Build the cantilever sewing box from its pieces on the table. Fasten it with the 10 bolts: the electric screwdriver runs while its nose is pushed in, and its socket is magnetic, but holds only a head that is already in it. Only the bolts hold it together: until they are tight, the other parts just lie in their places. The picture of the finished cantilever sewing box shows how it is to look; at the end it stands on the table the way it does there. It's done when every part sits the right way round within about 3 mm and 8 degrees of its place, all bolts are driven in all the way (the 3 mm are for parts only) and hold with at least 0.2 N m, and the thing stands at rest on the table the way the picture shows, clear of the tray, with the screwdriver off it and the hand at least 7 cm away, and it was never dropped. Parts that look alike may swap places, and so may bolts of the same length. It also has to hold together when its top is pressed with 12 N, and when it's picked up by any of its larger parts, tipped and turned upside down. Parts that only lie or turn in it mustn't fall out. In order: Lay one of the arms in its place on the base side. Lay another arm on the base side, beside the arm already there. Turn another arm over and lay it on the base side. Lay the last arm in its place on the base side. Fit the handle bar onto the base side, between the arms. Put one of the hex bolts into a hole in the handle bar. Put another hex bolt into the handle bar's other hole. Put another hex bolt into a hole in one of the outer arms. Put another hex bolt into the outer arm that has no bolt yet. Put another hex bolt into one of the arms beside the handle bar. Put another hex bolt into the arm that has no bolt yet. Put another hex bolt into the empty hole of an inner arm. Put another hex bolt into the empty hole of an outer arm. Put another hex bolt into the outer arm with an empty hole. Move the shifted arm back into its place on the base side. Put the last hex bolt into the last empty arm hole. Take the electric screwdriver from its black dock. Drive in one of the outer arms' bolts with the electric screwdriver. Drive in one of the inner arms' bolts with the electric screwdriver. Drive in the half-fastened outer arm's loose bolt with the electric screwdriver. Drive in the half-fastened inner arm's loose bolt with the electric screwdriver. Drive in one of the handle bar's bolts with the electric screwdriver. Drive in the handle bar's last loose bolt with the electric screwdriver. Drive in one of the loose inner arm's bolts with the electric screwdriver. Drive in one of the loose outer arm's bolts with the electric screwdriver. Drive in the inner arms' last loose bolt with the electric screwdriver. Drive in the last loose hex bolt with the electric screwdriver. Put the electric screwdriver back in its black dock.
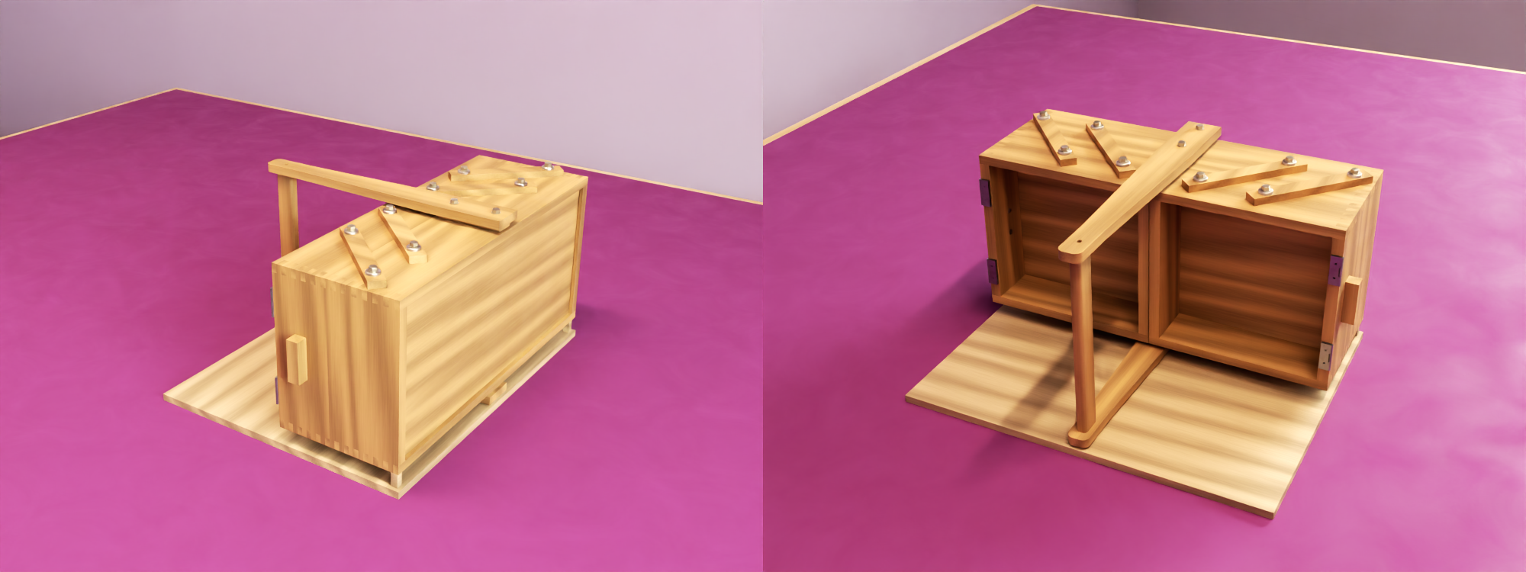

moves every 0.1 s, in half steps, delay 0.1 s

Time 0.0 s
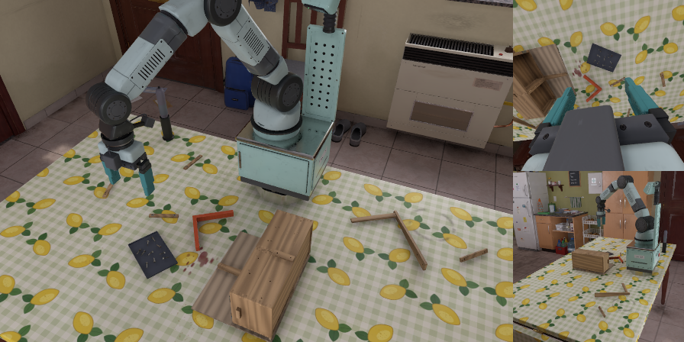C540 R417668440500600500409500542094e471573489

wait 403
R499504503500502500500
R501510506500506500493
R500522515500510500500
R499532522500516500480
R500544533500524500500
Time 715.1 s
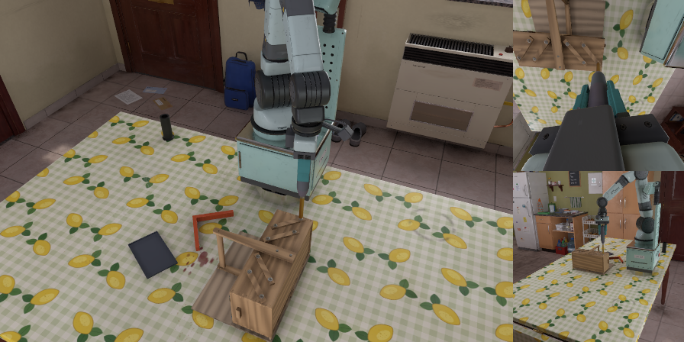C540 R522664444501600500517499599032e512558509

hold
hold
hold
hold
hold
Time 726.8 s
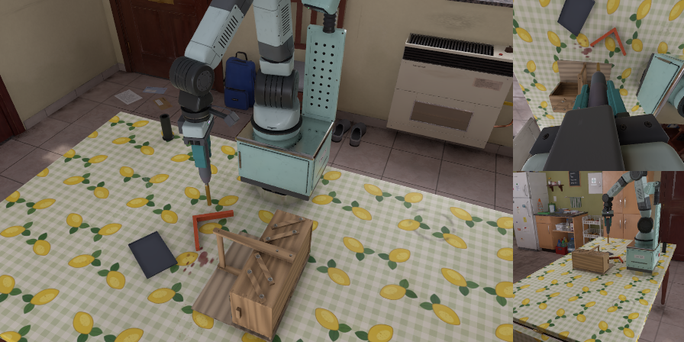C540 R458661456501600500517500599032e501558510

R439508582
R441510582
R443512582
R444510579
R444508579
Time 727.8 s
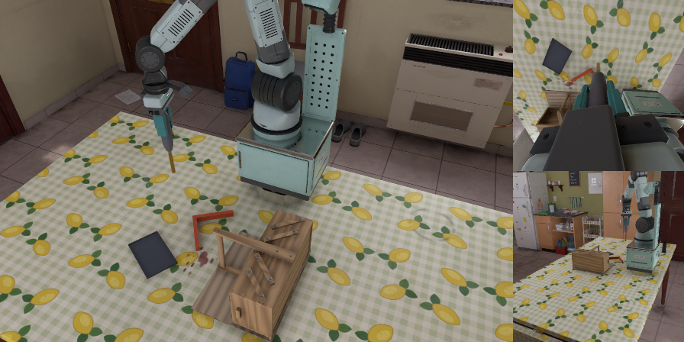C540 R426667499501600500517500599032e490560511

R443508586
R445508590
R450504587
R452502591
R455502592
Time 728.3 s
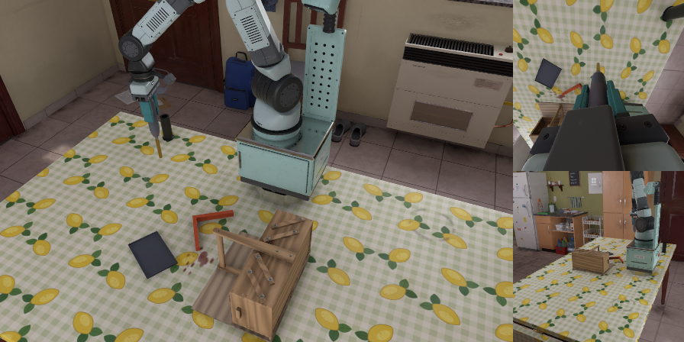C540 R412670522500600500517500599032e477564510

R460502589
R462506595
R467508595
R472506597
R478504599
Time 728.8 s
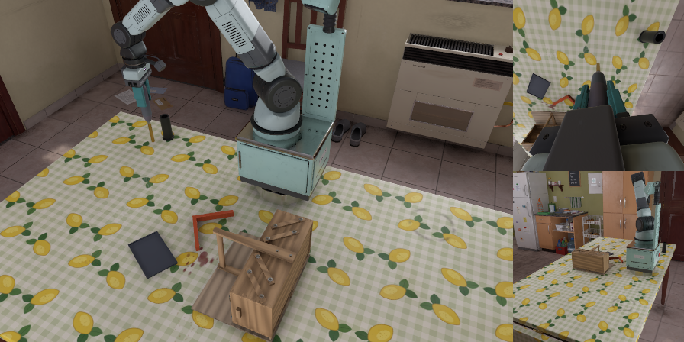C540 R401671547500600500517500599032e463569516

R483504601
R491506599
R498506600
R504504599
R508504593
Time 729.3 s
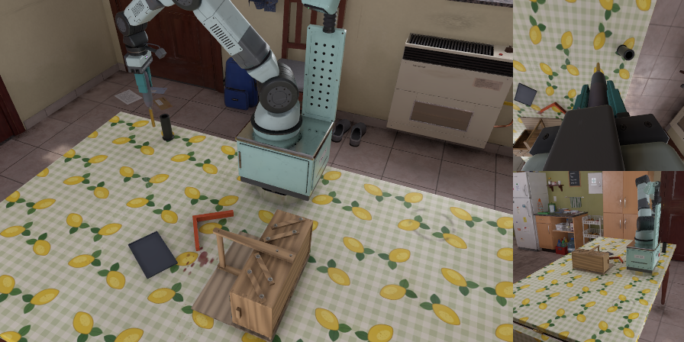C540 R398673573500600500517500599032e453576528

R512506587
R513510580
R513520571
R510536546
R505550520
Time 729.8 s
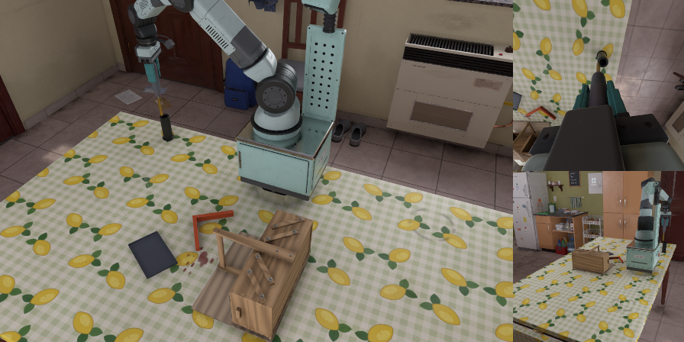C540 R401676595500600500517500599032e448581540

R503562507
R501564502e472530506
R500566500
R499556498
R500542500
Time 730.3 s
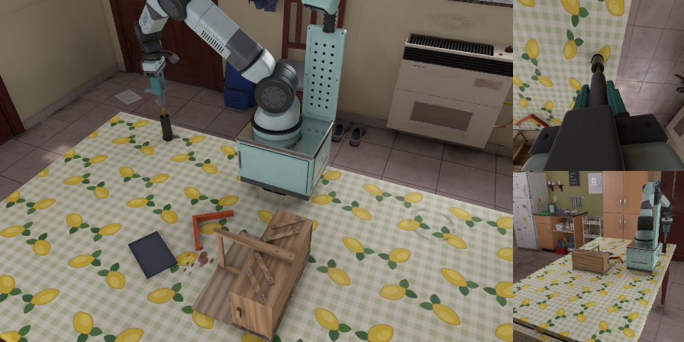C540 R401692598500600500517500599032e442588544

R500524500
R500510500
hold
hold
hold
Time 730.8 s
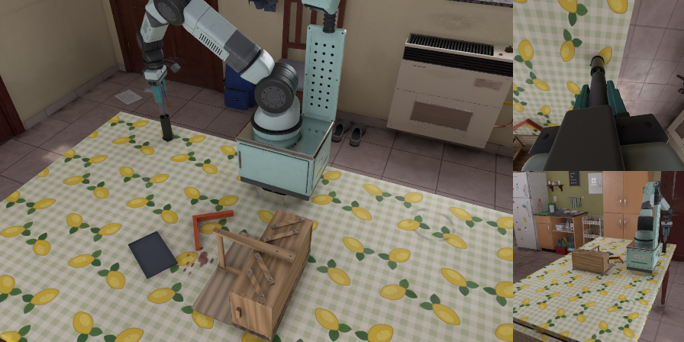C540 R401699598500600500517500599032e440591545

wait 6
R501498497
R501500497
R501502497
R503506496
R503508496
R501508497
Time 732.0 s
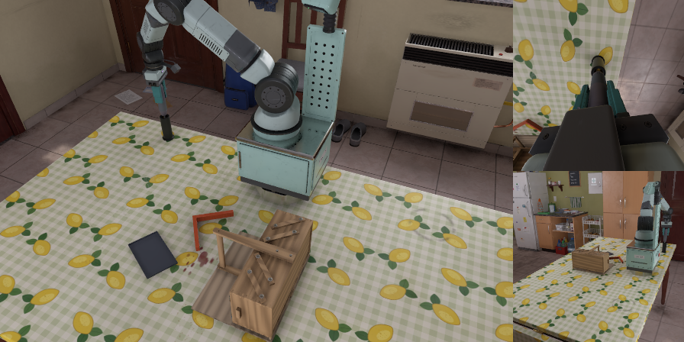C540 R401700597500600500517500599032e440591545

R502508499
R501508502
R501508502
R500508500
R502506499
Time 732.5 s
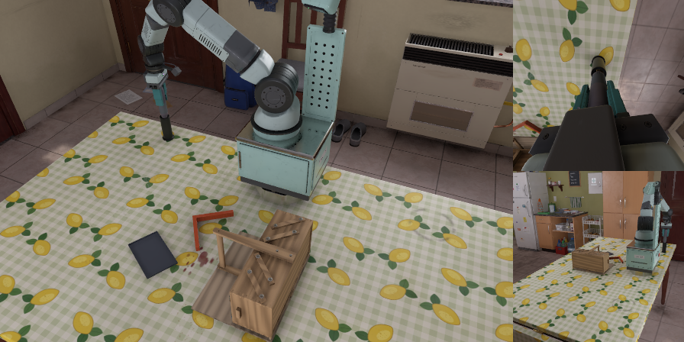C540 R402702597500600500517500599032e439593546

hold
hold
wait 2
R501502497499500498516
hold
hold
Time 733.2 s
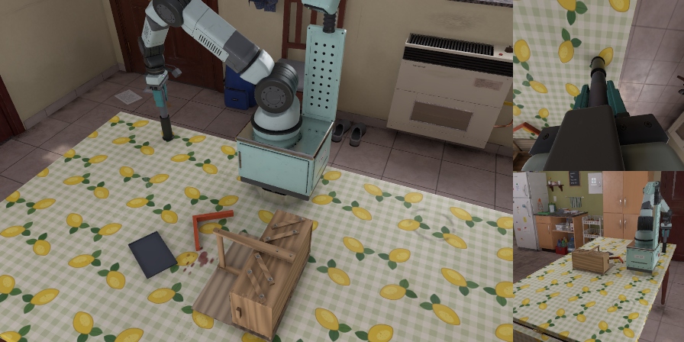C540 R402703597500600501517499599032e439593546

hold
R500500500
hold
hold
R500492500
R498484501
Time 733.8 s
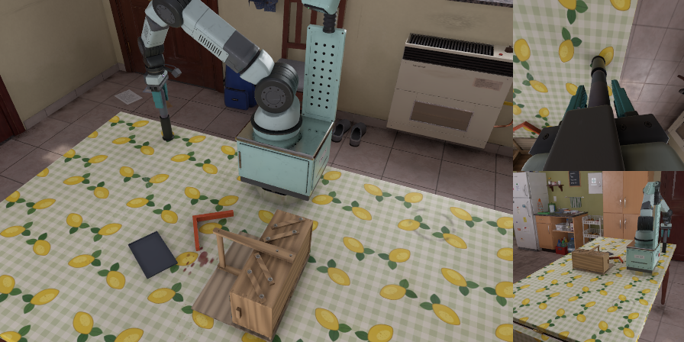C540 R402703597500600500517500599048e439593546

R498468501
R498454501
R499438498
R499430498
R500430500
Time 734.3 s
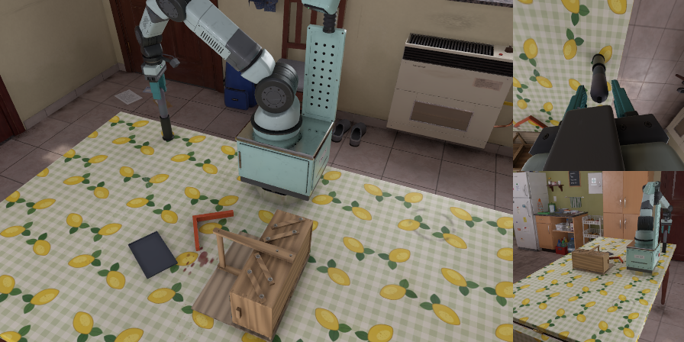C540 R401692597500600500517500599048e442588544

R500440500
R502458499
R500476500
R500488500
hold
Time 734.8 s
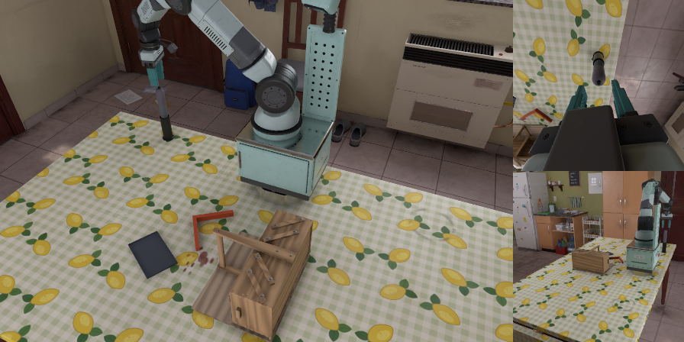C540 R401680597500600500517500599048e447583541

R500500500
hold
hold
hold
hold
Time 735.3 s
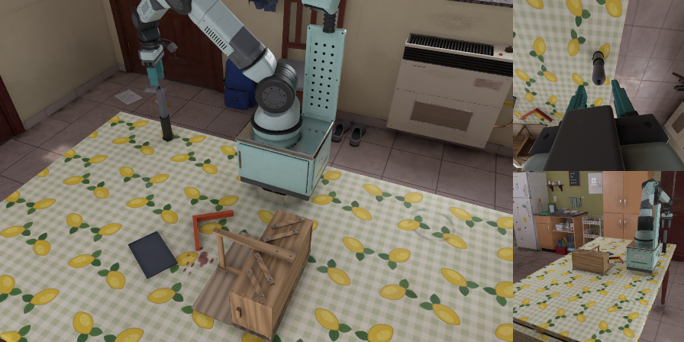C540 R402680597500600500517500599048e447583541

hold
hold
hold
hold
hold
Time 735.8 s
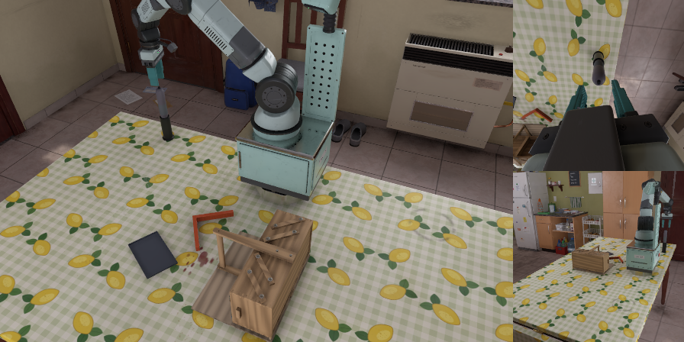C540 R402680597500600500517500599048e447583541

done
